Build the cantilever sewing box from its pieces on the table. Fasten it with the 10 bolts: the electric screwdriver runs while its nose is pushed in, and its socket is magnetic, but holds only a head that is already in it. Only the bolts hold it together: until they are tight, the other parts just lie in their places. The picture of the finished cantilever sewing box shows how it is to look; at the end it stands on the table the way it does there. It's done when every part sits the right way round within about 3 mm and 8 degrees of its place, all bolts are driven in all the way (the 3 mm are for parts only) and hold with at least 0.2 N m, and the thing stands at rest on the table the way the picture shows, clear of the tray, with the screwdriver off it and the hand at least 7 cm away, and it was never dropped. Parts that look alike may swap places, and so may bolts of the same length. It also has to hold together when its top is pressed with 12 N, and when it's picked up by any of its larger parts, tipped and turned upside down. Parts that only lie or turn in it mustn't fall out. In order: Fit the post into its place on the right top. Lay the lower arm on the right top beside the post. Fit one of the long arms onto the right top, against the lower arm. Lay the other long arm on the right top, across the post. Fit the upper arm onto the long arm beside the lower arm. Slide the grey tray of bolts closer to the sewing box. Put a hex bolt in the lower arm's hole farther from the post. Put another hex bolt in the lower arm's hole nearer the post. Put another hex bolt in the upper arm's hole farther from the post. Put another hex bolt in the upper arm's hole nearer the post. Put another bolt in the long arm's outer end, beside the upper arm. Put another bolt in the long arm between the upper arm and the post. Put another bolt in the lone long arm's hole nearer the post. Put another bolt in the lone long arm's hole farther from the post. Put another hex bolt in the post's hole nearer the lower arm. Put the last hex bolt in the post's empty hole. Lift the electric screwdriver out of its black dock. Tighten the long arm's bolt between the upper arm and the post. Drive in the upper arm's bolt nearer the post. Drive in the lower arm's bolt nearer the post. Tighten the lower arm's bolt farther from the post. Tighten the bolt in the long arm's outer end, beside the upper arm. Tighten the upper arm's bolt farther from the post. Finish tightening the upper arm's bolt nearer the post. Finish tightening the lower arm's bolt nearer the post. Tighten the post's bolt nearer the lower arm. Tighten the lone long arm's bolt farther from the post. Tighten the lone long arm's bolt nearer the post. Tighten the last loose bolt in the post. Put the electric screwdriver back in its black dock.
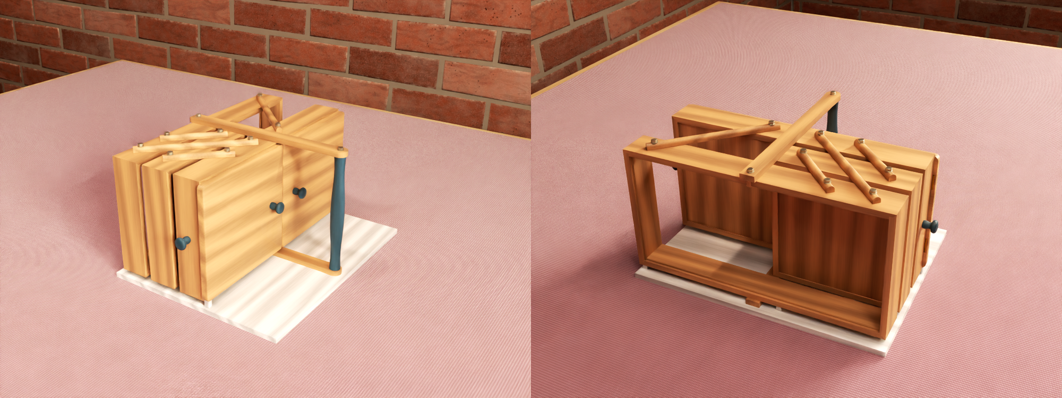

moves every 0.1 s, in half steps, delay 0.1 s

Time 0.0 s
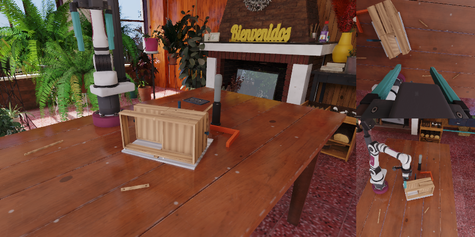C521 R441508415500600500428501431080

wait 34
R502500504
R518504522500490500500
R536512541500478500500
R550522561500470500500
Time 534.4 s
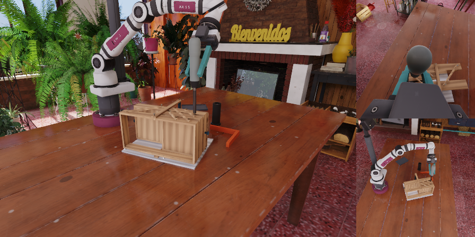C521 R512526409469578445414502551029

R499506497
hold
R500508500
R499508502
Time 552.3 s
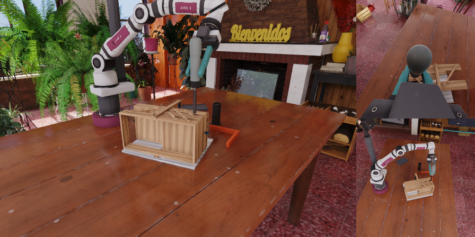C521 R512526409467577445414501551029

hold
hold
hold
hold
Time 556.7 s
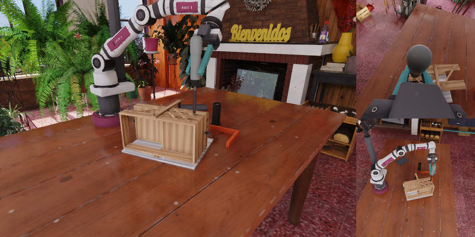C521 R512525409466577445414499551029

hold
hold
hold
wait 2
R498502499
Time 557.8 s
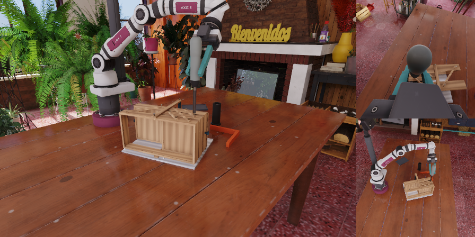C521 R512526409467577445414500551029

hold
hold
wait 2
R498506499
hold
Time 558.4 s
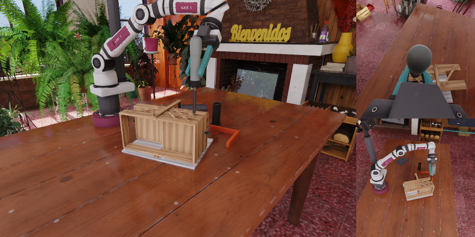C521 R512526409467577445414500551029

R498506499
hold
hold
hold
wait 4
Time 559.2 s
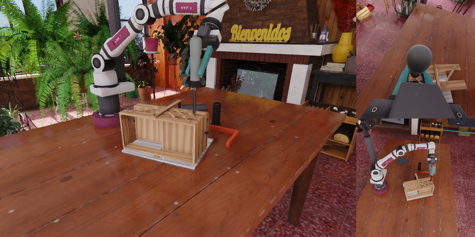C521 R512526409467577445414500551029

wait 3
R499506497
hold
R501506498
hold
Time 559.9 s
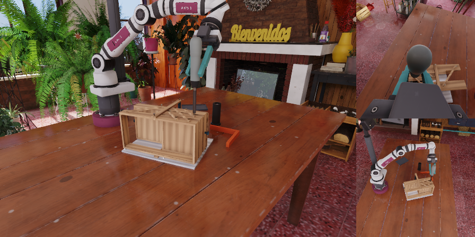C521 R512526409467577445414499551029

R500506500
R497506501
R496504500
R494506499
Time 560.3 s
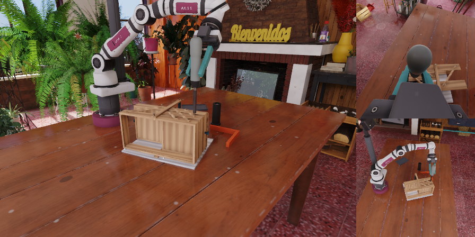C521 R513526409467577445414500551029

R495506497
hold
R498506496
R498508496
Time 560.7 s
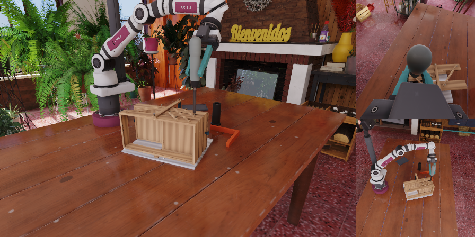C521 R512526409467577445414500551029

hold
R498506499
hold
R498508499
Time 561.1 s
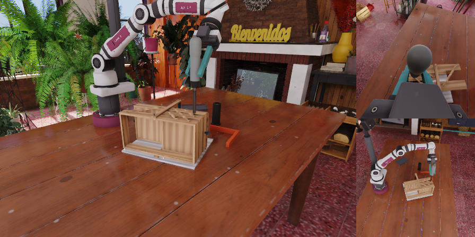C521 R512526409467577445414500551029

hold
hold
hold
hold
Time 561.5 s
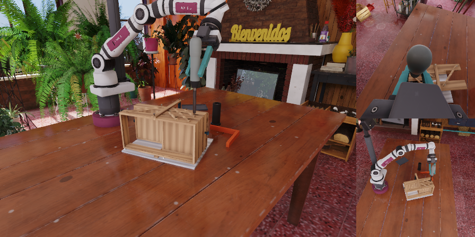C521 R512526409467577445414500551029

hold
hold
hold
hold
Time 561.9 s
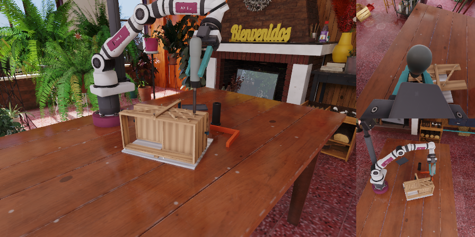C521 R512526409467577445414500551029

R499508497
R500506496
R500506496
R501506498
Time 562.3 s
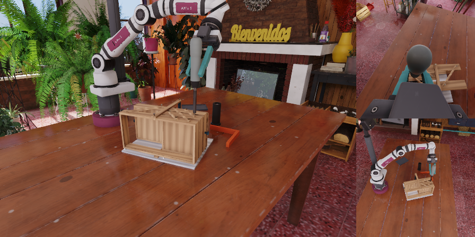C521 R513526409467577446414499551029

R500506500
R499508502
R496506502
R495506502
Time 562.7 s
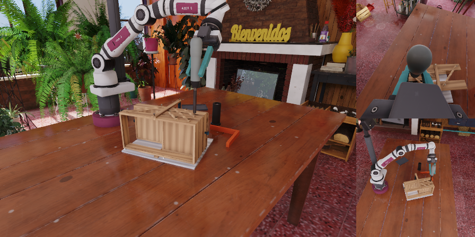C521 R513526410467576445414500551029

R494506499
R493506496
R494508494
R497508494
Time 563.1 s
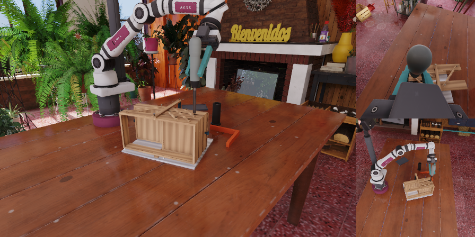C521 R512526409468577445414500551029

R500506496
R499506497
R500508500
R498506499
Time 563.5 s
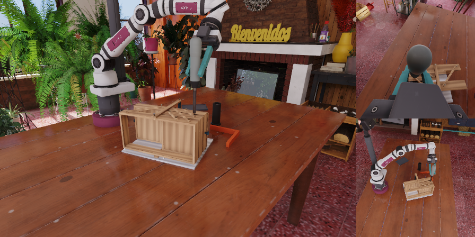C521 R512526409467577445414500551029

hold
hold
hold
hold
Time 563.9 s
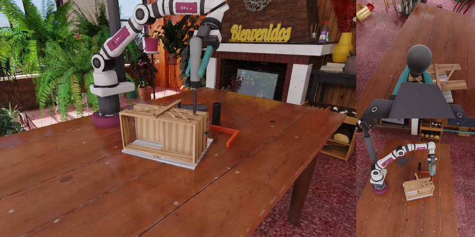C521 R512526409467577445414500551029

hold
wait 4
R501506498
R503502499
R503484499
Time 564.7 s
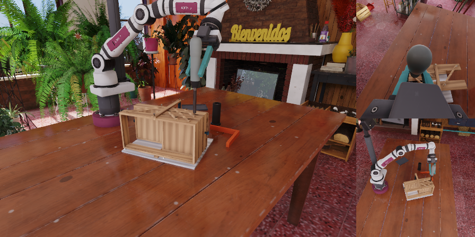C521 R513526409467577445414499551029

R502466501
R500468500
R498482499
R497496498
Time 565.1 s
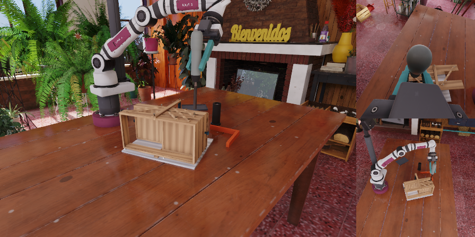C521 R513521409466577445414499551029

R496500500
hold
hold
hold
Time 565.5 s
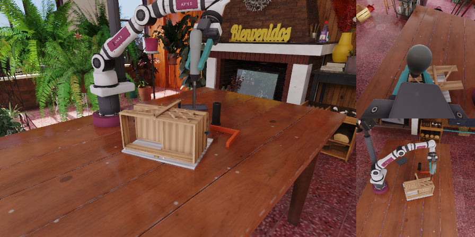C521 R512521409466576445414499551029

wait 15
R500500500
R502508501
R503516502
R503514502
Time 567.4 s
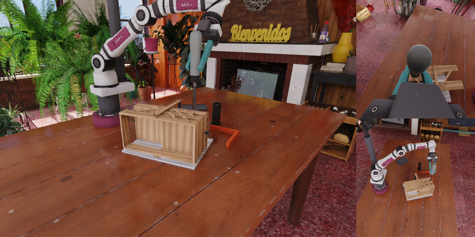C521 R512523409466576445414499552029

R502510501
R500508500
R500506500
R500504500
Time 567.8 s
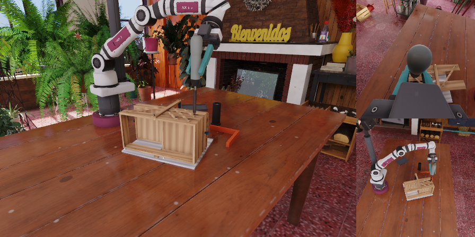C521 R513525409466576445414499551029

hold
R498502499
hold
hold
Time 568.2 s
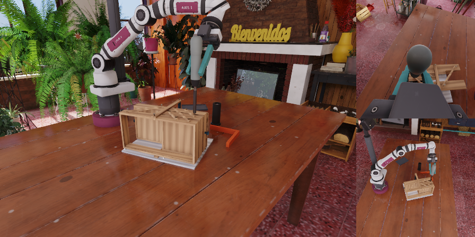C521 R513525409467577445414499551029

R498502499
hold
hold
hold
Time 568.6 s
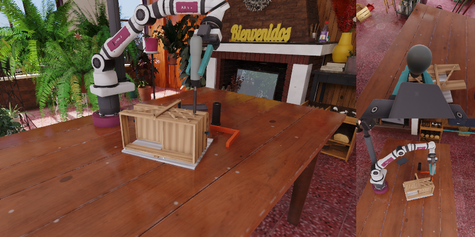C521 R513525409467577445414500551029

R498504499
R498506499
R498506499
hold
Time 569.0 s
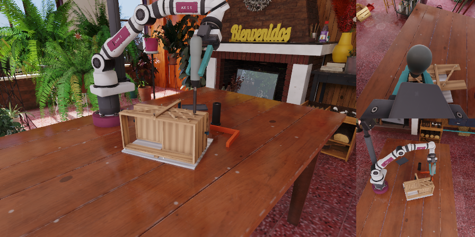C521 R513526409467577445414500551029

R497504498
hold
R497506498
hold
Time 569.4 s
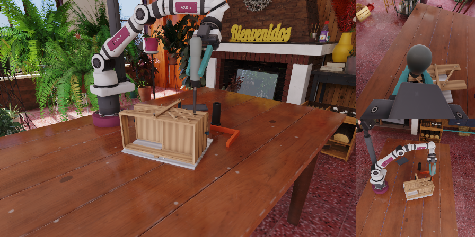C521 R512526409467577445414500551029

R498504499
hold
R498506499
hold
hold
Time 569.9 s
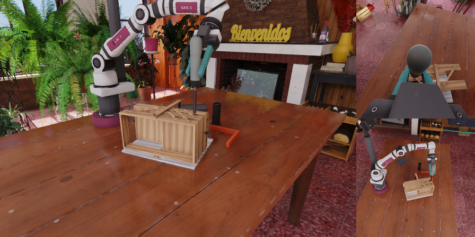C521 R512526409467577445414500551029

hold
hold
hold
hold
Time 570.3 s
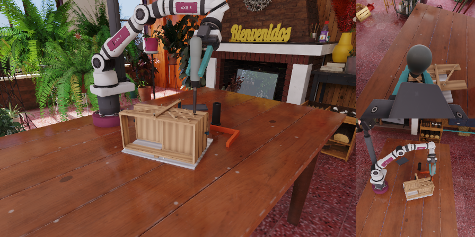C521 R512526409467577445414500551029

hold
hold
hold
hold
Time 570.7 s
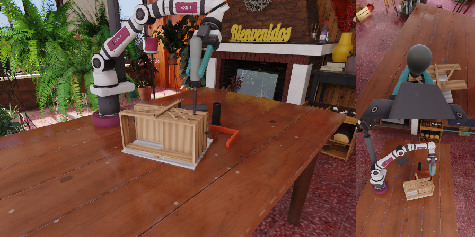C521 R512526409467577445414500551029

hold
R498506496
hold
hold
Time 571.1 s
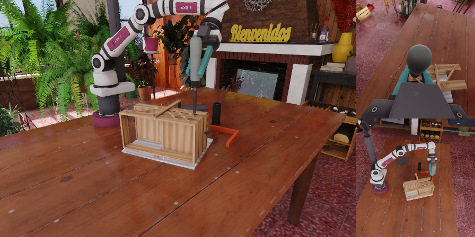C521 R512526409467577445414500551029

hold
R498506499
hold
R497506501
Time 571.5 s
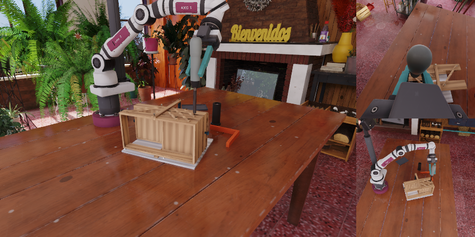C521 R512526409467577445414500551029

R496506500
R494506499
R495506497
R496506495
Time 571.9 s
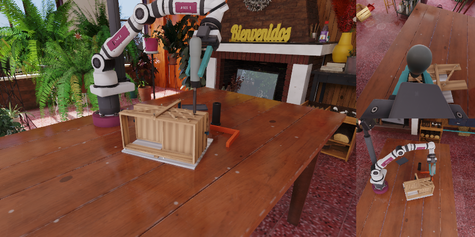C521 R512526409467577445414500551029

hold
R498506496
hold
R498506499
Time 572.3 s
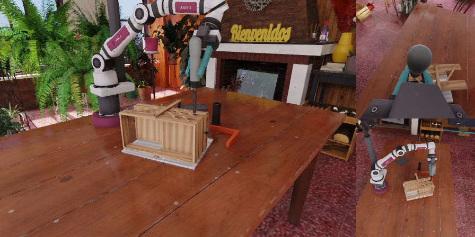C521 R512526409467577446414500551029

hold
hold
hold
hold
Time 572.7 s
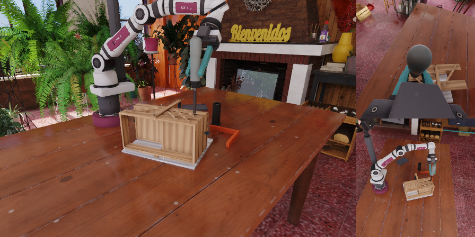C521 R512526409467577445414500551029

hold
hold
hold
hold
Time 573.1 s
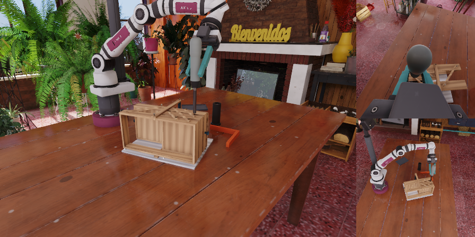C521 R512526409467577445414500551029

hold
hold
R498506496
R498506495
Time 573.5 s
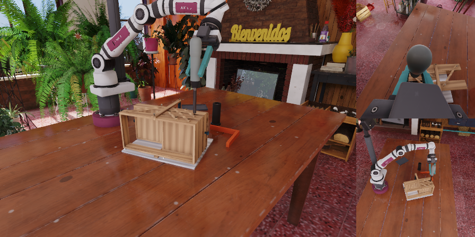C521 R512526409467577445414500551029

R500506496
R500506500
R499506502
R496506502
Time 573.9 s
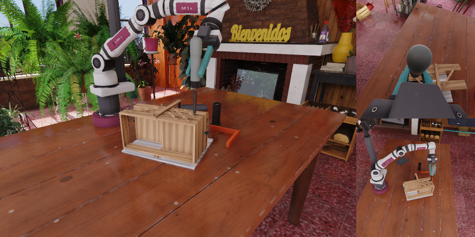C521 R513526409467577445414499551029

R495506502
R494508499
R493508496
R494506494
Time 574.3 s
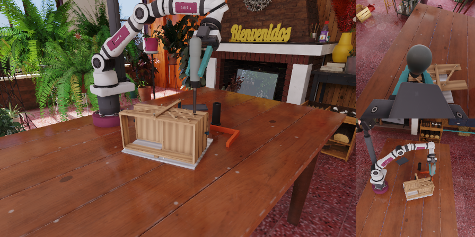C521 R512526409467577445414501551029

R494506494
R497506494
R498506496
R498508499
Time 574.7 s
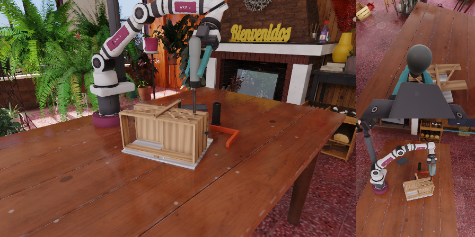C521 R512526409468578446414500551029

hold
R497506498
hold
hold
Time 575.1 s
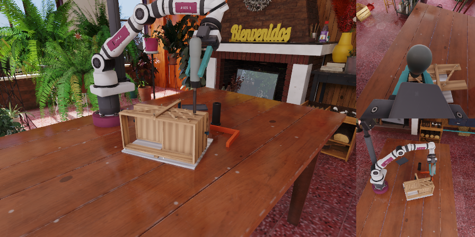C521 R512526409467577445414500551029

hold
hold
hold
hold
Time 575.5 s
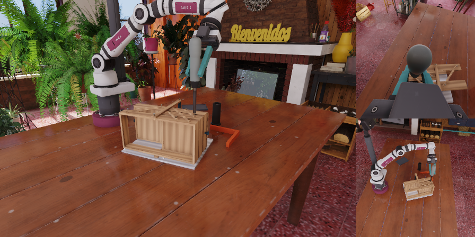C521 R512526409467577445414500551029

hold
hold
hold
hold
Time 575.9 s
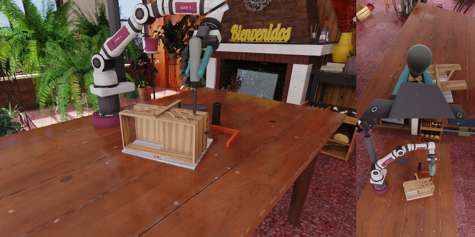C521 R512526409467577445414500551029

hold
hold
hold
hold
